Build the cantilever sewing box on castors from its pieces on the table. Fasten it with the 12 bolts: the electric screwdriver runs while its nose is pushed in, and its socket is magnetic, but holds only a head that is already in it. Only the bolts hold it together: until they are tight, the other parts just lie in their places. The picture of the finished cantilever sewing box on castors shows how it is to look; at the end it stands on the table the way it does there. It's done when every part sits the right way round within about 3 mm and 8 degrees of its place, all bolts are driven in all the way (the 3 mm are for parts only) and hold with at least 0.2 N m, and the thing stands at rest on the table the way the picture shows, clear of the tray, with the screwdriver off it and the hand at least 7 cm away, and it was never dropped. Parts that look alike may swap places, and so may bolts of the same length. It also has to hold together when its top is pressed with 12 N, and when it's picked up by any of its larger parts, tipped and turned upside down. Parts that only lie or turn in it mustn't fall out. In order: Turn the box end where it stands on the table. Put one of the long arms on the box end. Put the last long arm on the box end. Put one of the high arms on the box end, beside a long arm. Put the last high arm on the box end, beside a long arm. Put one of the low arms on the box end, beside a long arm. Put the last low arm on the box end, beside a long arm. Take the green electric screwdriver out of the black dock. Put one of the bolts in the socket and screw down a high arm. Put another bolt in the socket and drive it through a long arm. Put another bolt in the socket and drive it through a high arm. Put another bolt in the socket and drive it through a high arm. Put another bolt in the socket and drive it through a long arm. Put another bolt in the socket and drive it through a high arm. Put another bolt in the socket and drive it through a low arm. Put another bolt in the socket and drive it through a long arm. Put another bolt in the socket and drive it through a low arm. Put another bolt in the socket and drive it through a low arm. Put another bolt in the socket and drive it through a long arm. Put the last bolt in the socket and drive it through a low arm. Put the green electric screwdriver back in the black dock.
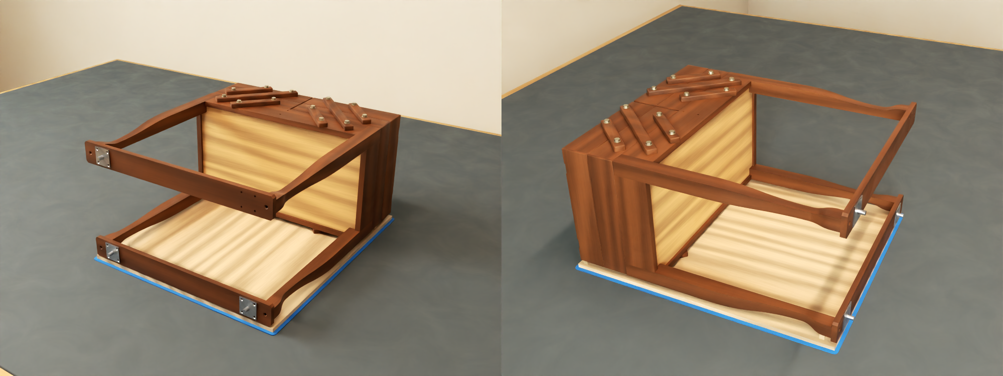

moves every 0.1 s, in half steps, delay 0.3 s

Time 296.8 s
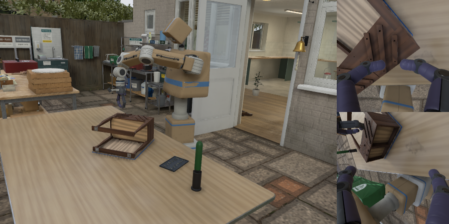C515 R422588727521570432480571567124t500429646i500570647e442526820 L426607656505600493446509584023t500520629i500480630e471519639

R492496508524516494500t500506500i500489500 L525480484520412503500e521498414
R489496510524516494500t500505500i500489500 L525480482521408499500
R489496510524516496500t500506500i500489500 L525480484522408495500
R491498510524518496500t500507500i500489500 L525480484524410494500e534510426
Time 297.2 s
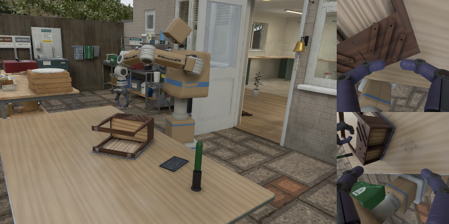C515 R420588729518577439488563577098t500441646i500556647e440523816 L429605654502600504414499552023t500520630i500480630e474518623

R489496510524518496500t500508500i500489500 L524480486525410490500
R489496510524518496500t500508500i500495500 L525480484526410486500
R489496510525518498500t500508500i500495500 L523482483528412480500
R489498510525518500500t500508500 L523482483528414479500
